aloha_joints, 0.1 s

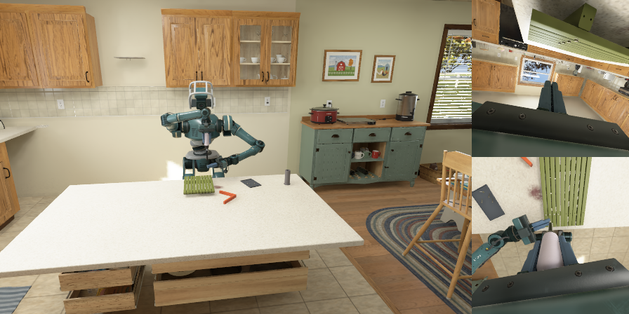R joints 109 10 -84 81 -72 102 -116, 439 15 1074, 1 0 -100, 18 -98 0, 33. L joints 42 50 -69 108 -32 20 -93, 436 26 882, 26 -96 -12, 97 26 0, 2. Torso joints 335. Base. Camera 2499 -86 1568, -95 14 -29, 15 99 0
[0.737, 0.881, -1.210, 1.893, -0.567, 0.347, -1.625, 0.01, 1.908, 0.171, -1.462, 1.417, -1.263, 1.777, -2.023, 0.30, 0.335, 0.000, 0.000, 0.000]

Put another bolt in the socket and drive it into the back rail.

[0.737, 0.881, -1.209, 1.894, -0.567, 0.347, -1.625, 0.00, 1.888, 0.181, -1.473, 1.449, -1.278, 1.756, -2.009, 0.01, 0.336, 0.000, 0.000, 0.000]
